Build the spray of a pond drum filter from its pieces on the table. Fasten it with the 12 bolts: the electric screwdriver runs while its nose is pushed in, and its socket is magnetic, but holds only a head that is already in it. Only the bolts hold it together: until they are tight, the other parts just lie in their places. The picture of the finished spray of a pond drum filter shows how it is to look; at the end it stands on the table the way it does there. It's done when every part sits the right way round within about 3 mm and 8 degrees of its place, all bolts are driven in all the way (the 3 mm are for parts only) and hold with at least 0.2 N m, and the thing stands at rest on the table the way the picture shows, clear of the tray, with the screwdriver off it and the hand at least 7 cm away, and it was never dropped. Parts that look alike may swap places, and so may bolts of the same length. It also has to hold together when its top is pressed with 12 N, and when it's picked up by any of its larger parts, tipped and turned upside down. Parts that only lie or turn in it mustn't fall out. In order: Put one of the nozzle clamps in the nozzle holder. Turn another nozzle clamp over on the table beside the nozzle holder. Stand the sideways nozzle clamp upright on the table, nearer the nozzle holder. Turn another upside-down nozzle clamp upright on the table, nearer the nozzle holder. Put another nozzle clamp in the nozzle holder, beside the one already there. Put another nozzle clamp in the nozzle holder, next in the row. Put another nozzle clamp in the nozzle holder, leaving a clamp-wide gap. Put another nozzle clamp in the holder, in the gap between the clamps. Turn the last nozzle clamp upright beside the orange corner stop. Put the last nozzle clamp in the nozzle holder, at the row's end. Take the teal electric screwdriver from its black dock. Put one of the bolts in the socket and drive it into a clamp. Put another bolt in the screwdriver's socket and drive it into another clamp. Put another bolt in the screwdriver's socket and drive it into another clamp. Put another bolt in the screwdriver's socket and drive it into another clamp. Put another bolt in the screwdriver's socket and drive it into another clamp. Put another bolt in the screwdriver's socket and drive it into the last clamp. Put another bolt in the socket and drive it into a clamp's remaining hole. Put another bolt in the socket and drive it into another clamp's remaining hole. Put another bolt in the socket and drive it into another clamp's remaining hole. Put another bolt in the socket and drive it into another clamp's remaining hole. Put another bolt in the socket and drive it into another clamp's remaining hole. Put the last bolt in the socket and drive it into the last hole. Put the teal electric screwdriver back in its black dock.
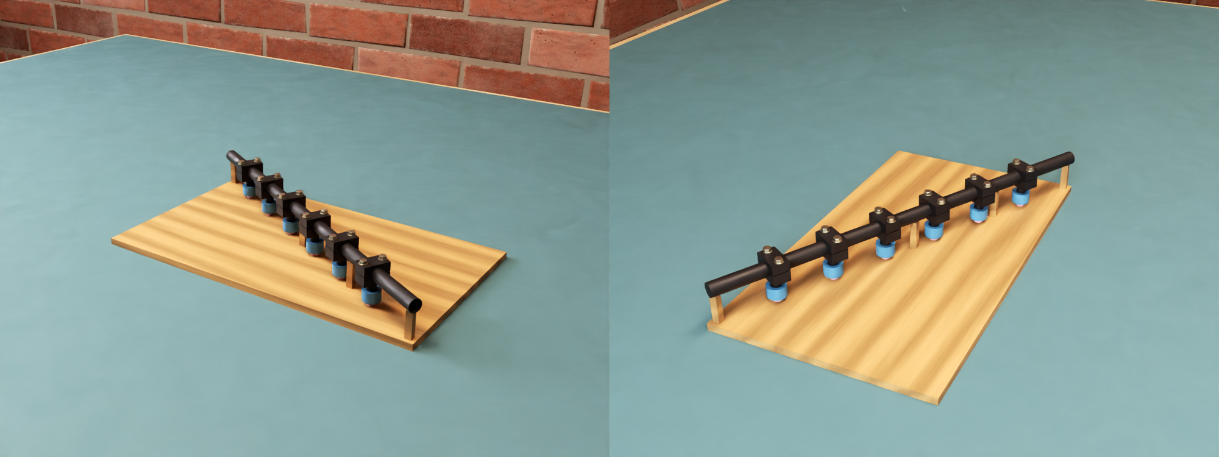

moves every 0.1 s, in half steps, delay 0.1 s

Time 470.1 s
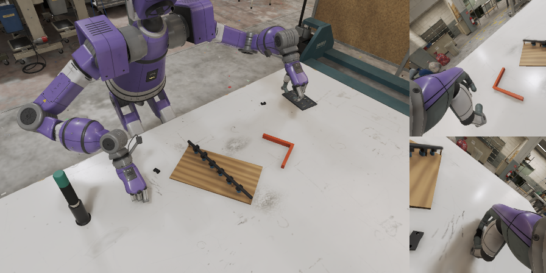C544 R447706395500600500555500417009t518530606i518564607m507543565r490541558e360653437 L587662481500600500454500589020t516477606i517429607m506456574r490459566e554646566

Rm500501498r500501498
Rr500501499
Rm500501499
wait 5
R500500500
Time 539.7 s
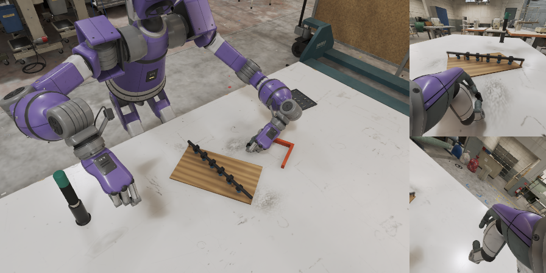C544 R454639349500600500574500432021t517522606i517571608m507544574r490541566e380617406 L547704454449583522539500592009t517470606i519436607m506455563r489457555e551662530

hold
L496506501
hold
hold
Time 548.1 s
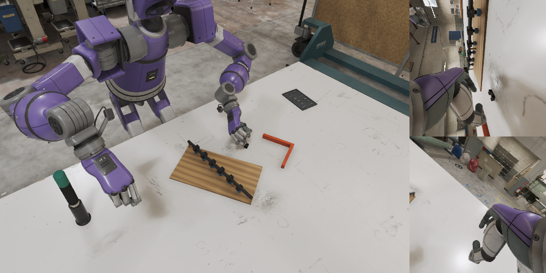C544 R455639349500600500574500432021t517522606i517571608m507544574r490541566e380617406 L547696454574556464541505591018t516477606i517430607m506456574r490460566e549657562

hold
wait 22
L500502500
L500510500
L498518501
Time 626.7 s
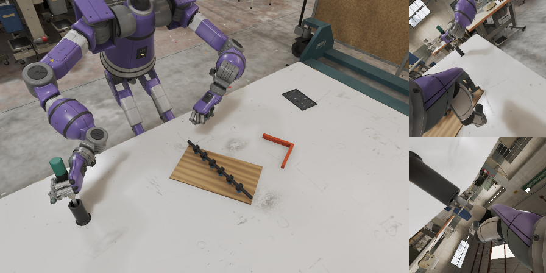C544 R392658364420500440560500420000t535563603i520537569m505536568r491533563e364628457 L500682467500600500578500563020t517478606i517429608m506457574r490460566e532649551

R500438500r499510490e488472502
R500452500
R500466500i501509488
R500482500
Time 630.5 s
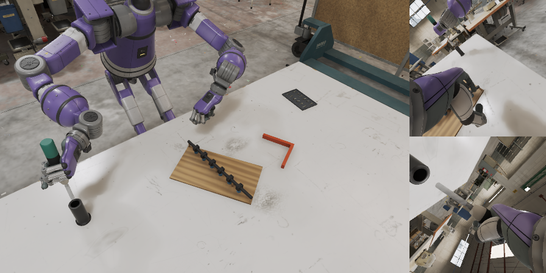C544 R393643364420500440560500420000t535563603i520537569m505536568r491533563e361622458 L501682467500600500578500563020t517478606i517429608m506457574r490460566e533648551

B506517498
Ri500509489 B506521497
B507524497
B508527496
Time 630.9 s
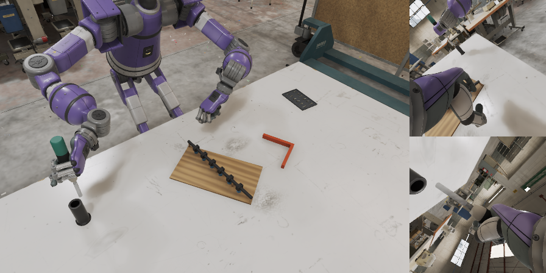C544 R398643367420500441559500420000t535563603i520537569m505536568r491533563e368622461 L508682469500600500578500562020t517478606i517429608m506457574r490460566e540648553

B510529496
B510531496
B511533496
Ri501509489 B511535495
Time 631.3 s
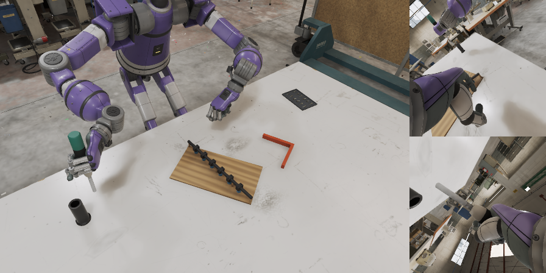C544 R408643372419500442558500419000t535563603i519537569m505536569r491533563e378622466 L519682473500600500579500561020t517478606i517429608m506457574r490460566e552648556

B512537495
B512538495
B513538495
B513540494
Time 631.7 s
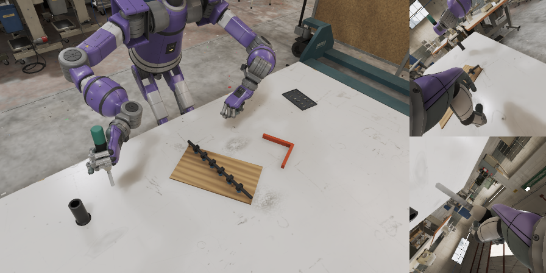C544 R421643377418499443557500418000t535563603i520537569m505536569r491533563e392622472 L533682477500600500580500560020t517478606i517429608m506457574r490460566e567648559

B513540494
B513540495
Ri502509489 B513540495
B513540495
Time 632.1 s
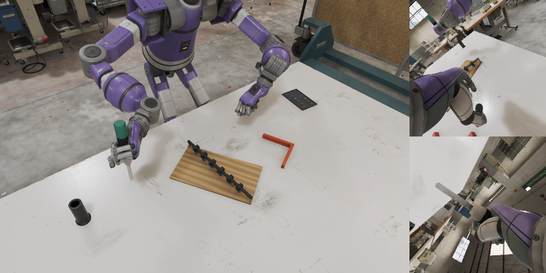C544 R434643383417499444556500417000t535563603i520537569m505536569r491533563e407622478 L548682481500600500581500559020t517478606i517429608m506457574r490460566e583648563

B512538495
B512537495
B511535495
B511534495
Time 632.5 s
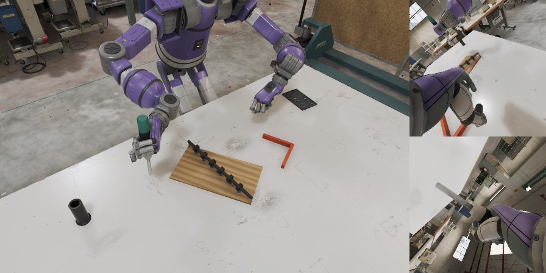C544 R448643389416499445555500416000t535563603i520537569m505536568r491533563e422622484 L563682484500600500582500558020t517478606i517429608m506457574r490460566e600648566

B510531496
Ri501509489 B509530496
B508526496
B508524497
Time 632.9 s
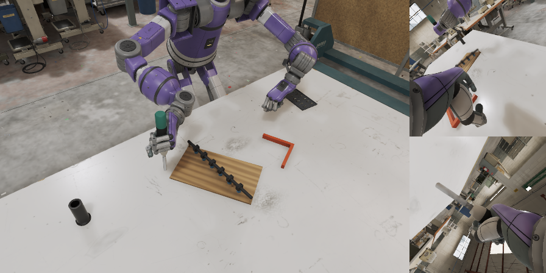C544 R459643393416499446554500416000t535563603i520537569m505536568r491533563e434622489 L575682487500600500582500557020t517478606i517429608m506457574r490460566e613648568

B507521497
B506518498
B505515498
B503511499
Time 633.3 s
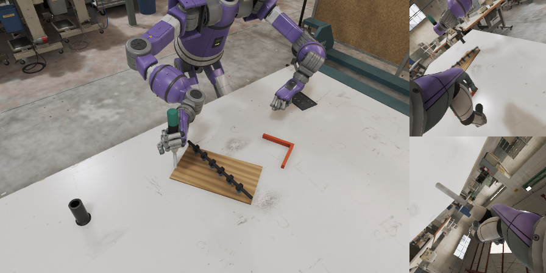C544 R466643396415499447553500415000t535563603i520537569m505536568r491533563e443622492 L583682489500600500583500556020t517478606i517429608m506457574r490460566e622648570

B502507499
Ri500509489 B501504499
hold
hold
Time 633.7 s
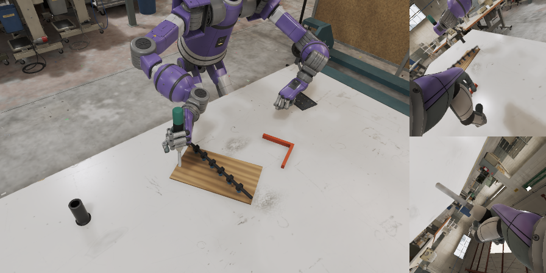C544 R469643397415499447553500415000t535563603i520537569m505536568r491533563e446622493 L586682490500600500583500556020t517478606i517429608m506457574r490460566e625648570

hold
hold
hold
Ri501509489
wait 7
Ri502509489
hold
hold
hold
hold
Rm501506488
Ri501509489
hold
Rm500506488r499510491
hold
hold
hold
hold
hold
hold
Rm499506489
Ri500509489r499510490
hold
hold
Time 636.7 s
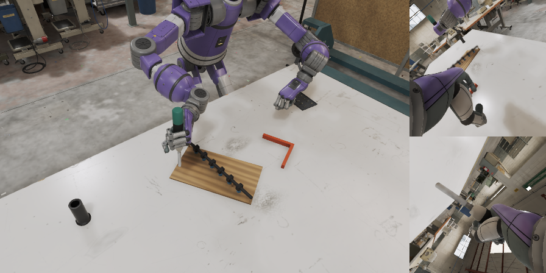C544 R469643397415500447553500415000t535563603i519537569m505536568r490533563e446622494 L586682490500600500583500556020t517478606i517429608m506457574r490460566e625648570

hold
Rr500510490
hold
hold
Ri501509489m500506489
hold
hold
hold
Ri502509489
Rm501506489
Rr499510489
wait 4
Ri501509489m500507489
hold
Rr499510490
Rm499507489 Lt500499500i500502500
L507500502500496500500t501493500i501507500
L514500506500492500500t501490500i501509500
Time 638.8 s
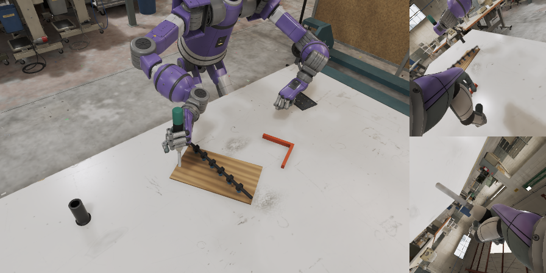C544 R469643397415500447553500415000t535563603i520537569m505536568r491533563e446622494 L586682490500600500583500556019t517477606i517430608m506457574r490460566e625648570

L528498510500484500500t500498499i500502499m500500499r500500499
Ri500509489 L544496514498478501500t500497499i501502498m500500497r500500497
L558496518498470501500t500497499i501504498m500500497
L567498519500466500500t500496499m500500497r500500497
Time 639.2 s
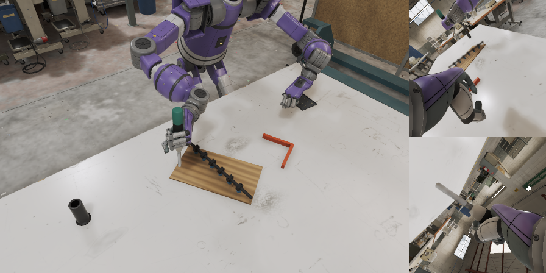C544 R469643397415500447553500415000t535563603i520537569m505536568r491533563e446622494 L594681492500600499575501566009t517470605i518436606m506457572r490460564e628649575

L569496519500464500500t500496499i500504499m500500497r500500497
L569494521500464500500t500496499i500503500m500500497r500500497
L563500527498464501500i500503500m500500497r500500497
Rm500507489 L556506533498464501500t500497500i500503500m500500497r500499497
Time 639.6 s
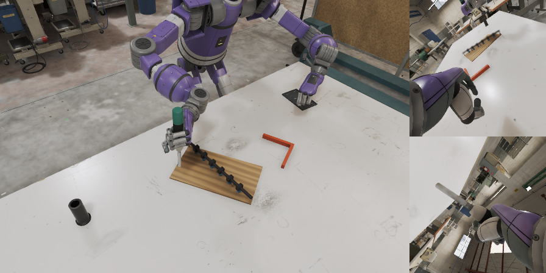C544 R469643397415499447553500415000t535563603i519537569m505536568r491533563e446622494 L608681496500600499555501584001t517465604i519441606m506457568r490460560e633648585

Ri501509488 L545516545500464500500t501497500i501503500m500500497r500499497
L534526556500464500500t500503502i499498502m500500502r500500502
Rm501507489 L521534569500464500500m500500509r500501508
Ri502509489 L515540575498464501500
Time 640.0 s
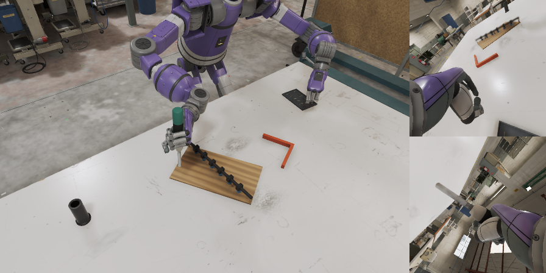C544 R469643397415499447553500415000t535563603i520537569m505536568r491533563e446622494 L617685507500600498531502595000t518464605i518442607m506457567r490459559e637649600

L512542580498464501500m500500502r500500505
L512544580500464500500m500499501
L510540572500468500500e499482578
L508538569500472500500
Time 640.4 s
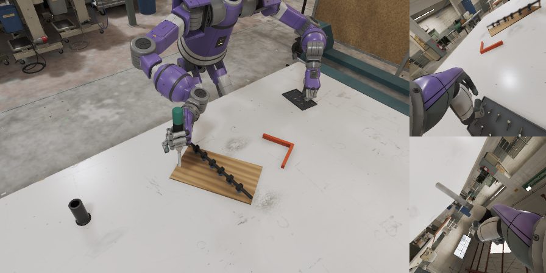C544 R469643397415499447553500415000t535563603i520537569m506536568r491533563e446622494 L620694523500600497505503600003t517466606i518440608m507457573r490460566e637649619

Rm500507489 L507526550500478500500
L503516530500486500500
L501510516500492500500
Rm499507489
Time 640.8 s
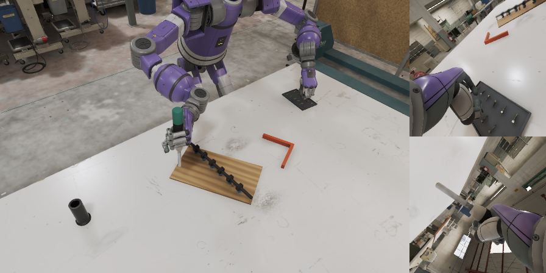C544 R469643397415499447553500415000t535563603i520537569m506536568r491533563e446622494 L621699532500600497491503599003t517466606i518440608m507456574r490460566e637646630

hold
Ri501510489
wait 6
Rm500507489r499510491
hold
hold
hold
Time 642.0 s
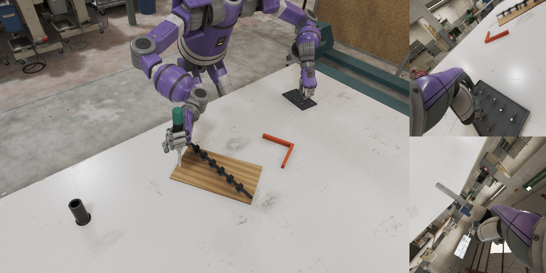C544 R469643397415500447553500415000t535563603i520537569m505536568r491533563e446622494 L621699533501600497490503599003t517466606i518440608m507456574r490460566e637645631

Ri501509489r499510490 L498504499
L493508498
L489514497
L484518496
Rm501506489 L487520498
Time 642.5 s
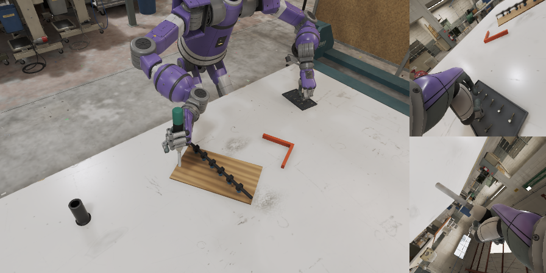C544 R469643397415500447553500415000t535563603i520537569m505536568r491533563e446622494 L619700532500600497490503599003t517466606i518440608m507456574r490460566e636647630

L491518499
L498514499
L500510500
L500506500
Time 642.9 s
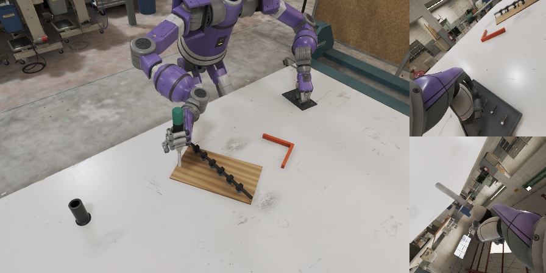C544 R469643397415500447553500415000t535563603i520537569m506536568r491533563e446622494 L617704532501600497490503599003t517466606i518440608m507456574r490460566e635650630

hold
Rm500507489
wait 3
Rm499506489
L501502502
Rr500510490 L501504502
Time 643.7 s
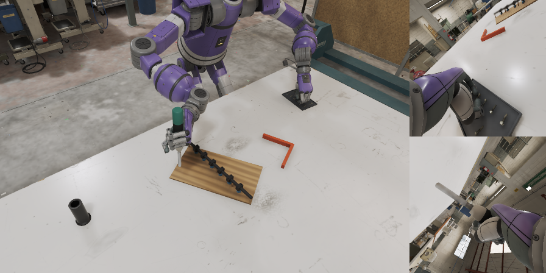C544 R469643397415500447553500415000t535563603i520537569m506536568r491533563e446622494 L617705532501600497490503599003t517466606i518440608m507456574r490460566e635650630

L500504500
L500504500
hold
Li500499501
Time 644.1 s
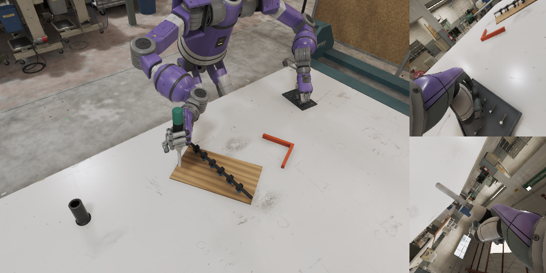C544 R469643397415500447553500415000t535563603i520537569m505536568r491533563e446622494 L617705532501600497490503599003t517466606i518440607m507456574r490460566e634650630

Lt500500501
Rm500506489
hold
Rr499510489 Le492512500
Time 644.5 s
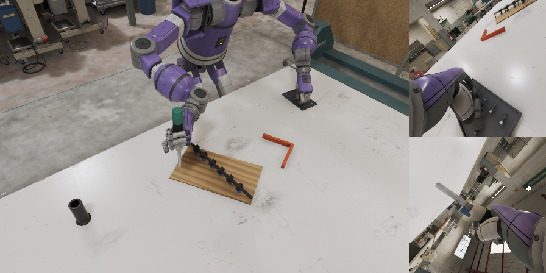C544 R469643397415500447553500415000t535563603i520537569m505536568r491533563e446622494 L617705532501600497490503599003t517466606i518440608m507456574r490460566e634650630

Lt500499500i500501500
Lt500497499i500503499m500500499r500500499
Lt501495497i501505497m500500497r500500497
Lt501495498i501505498
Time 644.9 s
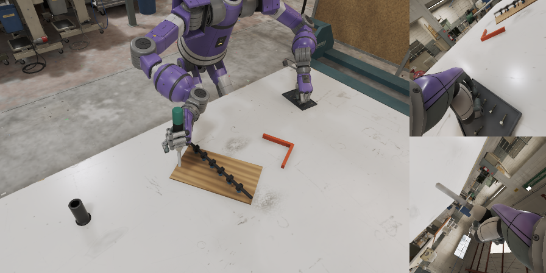C544 R469643397415500447553500415000t535563603i520537569m505536568r491533563e446622494 L617705532501600497490503599001t517465606i518441607m507456574r490460566e634652630

Rr499510490 Lm500500497r500500497
Rm501507489 L500500500m500500497r500500497
Lt500498500i500501500m500500497r500500497
Li500501500m500500497r500500497
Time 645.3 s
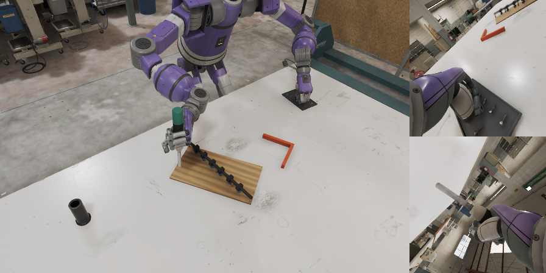C544 R469643397415500447553500415000t535563603i520537569m506536568r491533563e446622494 L617705532501600497490503599000t518460604i519446605m507456570r490460562e634652630

Lt500498499i500502500m500500497r500499497
Lt500497499i500503500m500500497r500499497
Lt500499500i500500501m500500497
Rm500506489 Lt499502501i499498502m499500500r500499501
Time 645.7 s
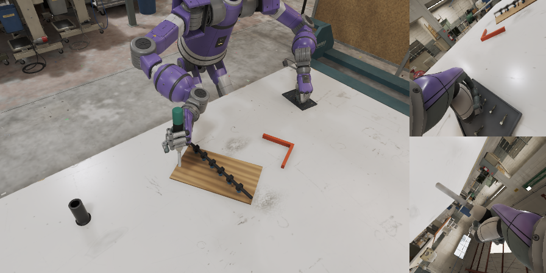C544 R469643397415500447553500415000t535563603i520537569m506536568r491533563e446622494 L617705532501600497490503599000t518460605i519446606m507456566r490459558e634652630

L501502502m500500504r500500504
L501502502t500501501i500499501m500500502r500500502
Rm499506489 L499502504i500500499m500500501r500501501
L500504506t500499499i500501499m500500499r500501499
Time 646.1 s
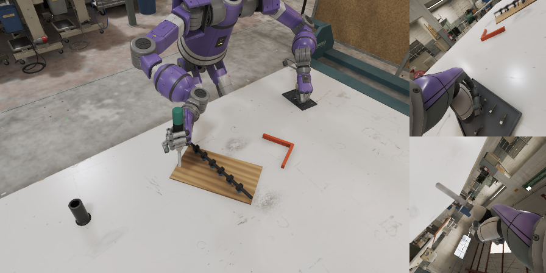C544 R469643397415500447553500415000t535563603i520537569m506536568r491533563e446622494 L617705532500600497490503599000t517462606i519445607m507456567r490459560e634652630

L500504508t500499500
L500504506r500500499
L499504504
hold
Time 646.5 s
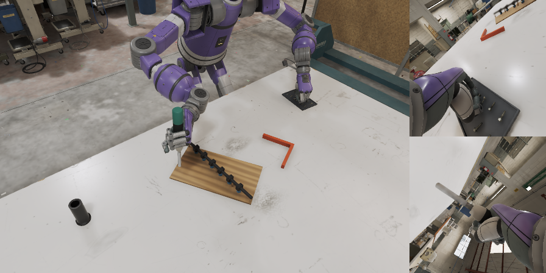C544 R469643397415500447553500415000t535563603i520537569m505536568r491533563e446622494 L617706533501600497490503599000t518460605i519446606m507456566r490459559e634651631

hold
Lt500501501i500499501m500500508r500501507
Lt500498499i500501500m500500506r500500505
Rm500506489 L501502502t500497498i500503499m500500501r500499501
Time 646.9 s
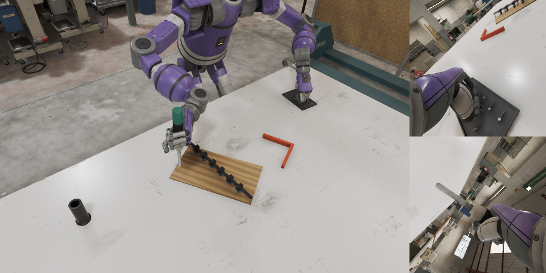C544 R469643397415500447553500415000t535563603i520537569m505536568r491533563e446622494 L617706533501600497490503599000t518460605i519445606m507457568r490460561e634651631

Lm500500497r500500497
Rr499510491 Lm500500497r500500497
Lt501497499m500500497r500500497
Lm500500497
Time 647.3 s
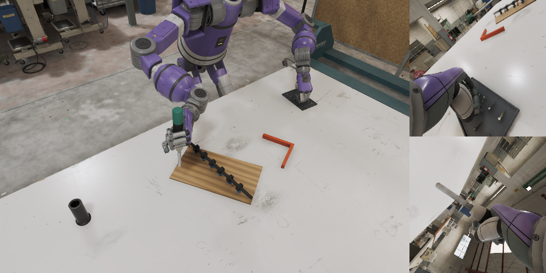C544 R469643397415500447553500415000t535563603i520537569m505536568r491533563e446622494 L617706533501600497490503599000t518459604i519446606m507457569r490460561e634651631

Lm500500497r500499497
Rm501506489 Lm500500497
Rr499510490 Lm500500497r500499498
Lm500499498r500499498
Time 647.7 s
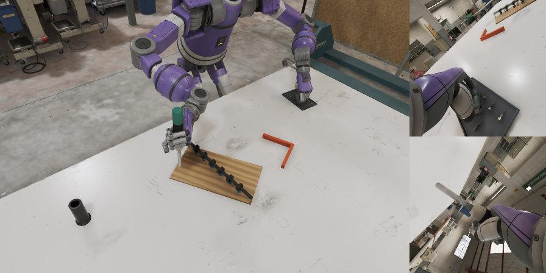C544 R469643397415500447553500415000t535563603i520537569m505536568r491533563e446622494 L617706533500600497490503599000t518459604i519446606m507456565r490458558e634651631

L499496502
L499490502m500499499r500499499
L500486500t500497499i501504498
Rm500506489 L500482500
